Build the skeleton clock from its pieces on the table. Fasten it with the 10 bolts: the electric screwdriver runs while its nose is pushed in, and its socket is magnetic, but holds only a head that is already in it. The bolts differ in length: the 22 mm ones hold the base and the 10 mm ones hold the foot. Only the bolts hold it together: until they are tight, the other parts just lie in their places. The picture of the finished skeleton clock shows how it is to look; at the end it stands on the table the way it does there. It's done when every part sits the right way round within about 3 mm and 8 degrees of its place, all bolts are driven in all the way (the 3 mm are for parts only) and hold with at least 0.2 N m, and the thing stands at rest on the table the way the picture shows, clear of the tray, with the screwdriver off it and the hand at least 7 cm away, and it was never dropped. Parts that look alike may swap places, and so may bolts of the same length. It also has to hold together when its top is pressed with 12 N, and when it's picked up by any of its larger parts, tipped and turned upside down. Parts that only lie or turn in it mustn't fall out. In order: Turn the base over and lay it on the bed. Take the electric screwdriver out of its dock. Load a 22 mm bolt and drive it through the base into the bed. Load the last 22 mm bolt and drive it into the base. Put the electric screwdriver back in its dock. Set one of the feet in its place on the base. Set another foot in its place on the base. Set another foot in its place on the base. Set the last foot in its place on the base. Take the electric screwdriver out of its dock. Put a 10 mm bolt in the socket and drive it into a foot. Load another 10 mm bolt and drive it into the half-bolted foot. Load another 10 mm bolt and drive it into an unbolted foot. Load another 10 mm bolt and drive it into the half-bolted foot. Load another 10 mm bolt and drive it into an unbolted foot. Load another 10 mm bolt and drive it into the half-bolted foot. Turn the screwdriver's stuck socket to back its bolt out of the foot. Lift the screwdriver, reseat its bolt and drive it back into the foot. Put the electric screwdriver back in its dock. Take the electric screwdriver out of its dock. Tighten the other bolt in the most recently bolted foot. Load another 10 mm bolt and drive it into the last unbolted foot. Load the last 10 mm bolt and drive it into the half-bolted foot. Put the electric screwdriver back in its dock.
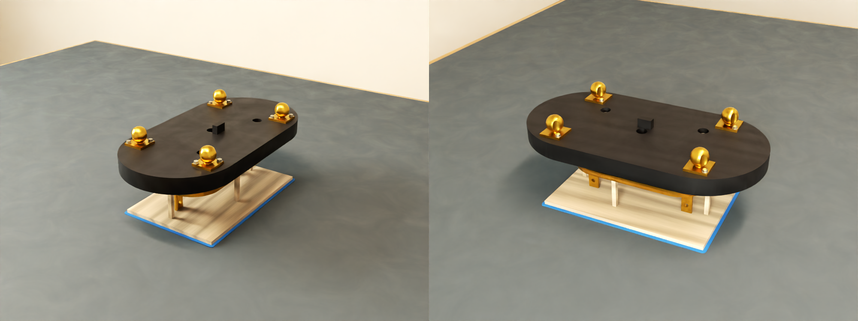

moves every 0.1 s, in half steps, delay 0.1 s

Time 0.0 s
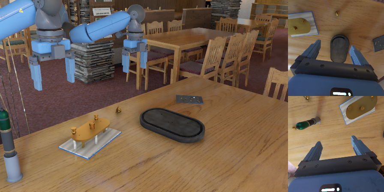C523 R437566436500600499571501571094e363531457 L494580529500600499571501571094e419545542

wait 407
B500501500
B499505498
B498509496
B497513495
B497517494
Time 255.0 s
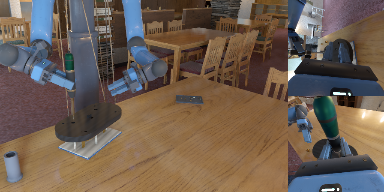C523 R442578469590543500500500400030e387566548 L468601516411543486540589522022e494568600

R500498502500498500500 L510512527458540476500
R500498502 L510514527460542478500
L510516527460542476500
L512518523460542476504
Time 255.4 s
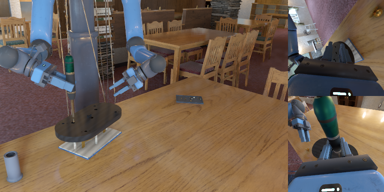C523 R442579469590543501500500400030e387566548 L470604522418557496556580479025e493568600

L512522523462544477500
L511524521462546477500
L511524521464546477500
L511522521464546477503
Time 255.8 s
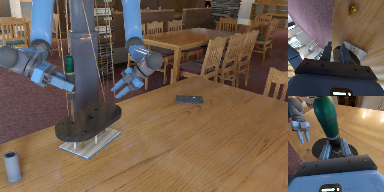C523 R442579469590543501500500400030e387566548 L473609527429571502555557439029e492569602

L512524523466548477500
L512526524468550477500
L512524524470550476500
L512524524472550476504
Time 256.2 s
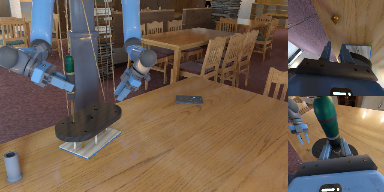C523 R442579469590543501500500400030e387566548 L475615532445583505535529411032e489571606

L512526526476550473500
L512528528478550473500
L510526529482546476500
L508524525487540480500
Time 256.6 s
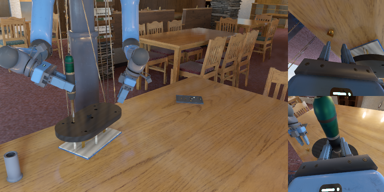C523 R442579469590543501500500400030e387566548 L478621537464593505502506400036e486572613

L503526520490528485500
L498528514495518491505
L497522509
L498508502500502498500
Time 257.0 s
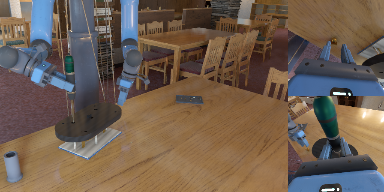C523 R442579469590543501500500400030e387566548 L479627542477597505479500402036e485573618

L500500500498500500497
hold
L500498502500500500500
hold
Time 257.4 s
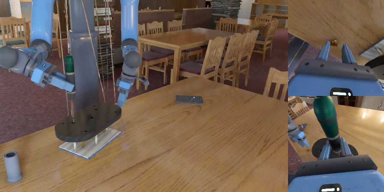C523 R442579469590543501500500400030e387566548 L478628542477597504478499402038e485573619

L500500500
L500500500
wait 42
R498498500
R496502501
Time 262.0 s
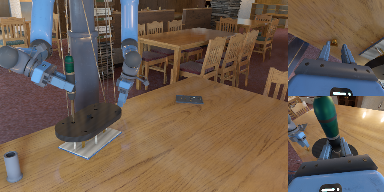C523 R442579469590543501500500400030e387566548 L478628542477597504478499402038e485573619

R496506501
R496506501
R498504500
R498504502
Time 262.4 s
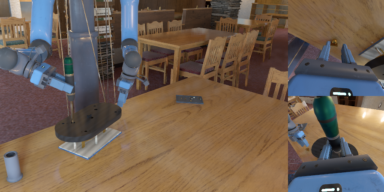C523 R441581469590543501500500400030e386566548 L478628542477597504478499402038e485573619

R498504502
R498504502
R500504502
R500504500
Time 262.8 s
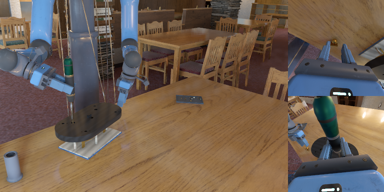C523 R441581469591542500500500400030e386566548 L478628542477597504478499402038e485573619

R500504500
hold
hold
hold
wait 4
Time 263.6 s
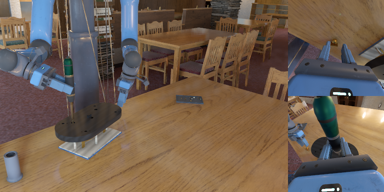C523 R441582469591542500500500400030e386566548 L478628542477597504478499402038e485573619

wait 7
R500502500
R500498500
R500494500
R500496500
R500500500
